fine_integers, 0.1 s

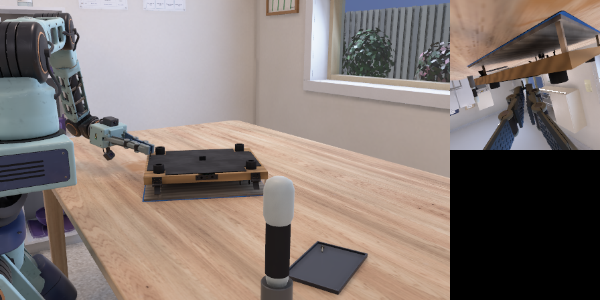R 369 296 89, 45 -88 -17, 89 45 -1, 6. Base. Camera -43 -867 375, 48 84 -24, 87 -50 -1
36929,29645,8860,9402,15470,-8034,595,0,0,0

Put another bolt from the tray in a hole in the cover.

36929,29645,8660,9401,15464,-8046,15,-4,25,0
